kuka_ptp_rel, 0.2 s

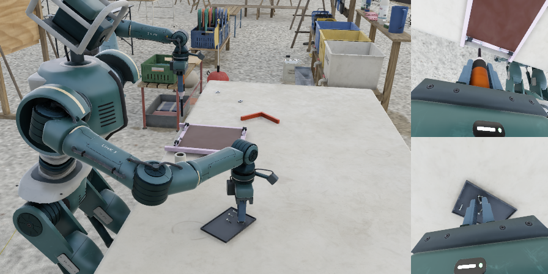R joints 71 20 -80 74 -108 88 -139, 531 -92 31, 0 0 -100, 19 -98 0, 13. L joints 50 126 -54 118 -69 81 1, 223 522 218, 0 0 -100, 7 -100 0, 30. Torso joints 330. Base. Camera 579 -1116 738, -14 90 -41, 99 16 1

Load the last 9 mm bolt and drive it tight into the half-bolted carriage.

R: PTP_REL {A1 -0.89, A2 0.89, A3 -0.46, A4 1.98, A5 -0.55, A6 -0.58, A7 1.48}
L: GRIP(0.0)
